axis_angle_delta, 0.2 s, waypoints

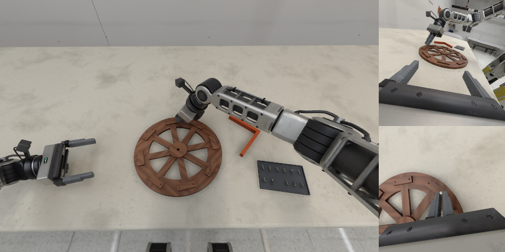R 535 38 39, 24 45 -86, 88 -48 -1, 6. L 355 309 65, 27 -96 -11, -96 -27 0, 109. Base. Head 0 53. Camera 114 0 546, 60 0 -80, 0 -100 0

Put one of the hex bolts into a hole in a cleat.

right position: 0.0 0.0 -0.1; rotation: 0.02 0.03 -1.00 0.8; gripper: 0.0
base: 0.0 0.0 0.0
head: -0.1 0.0
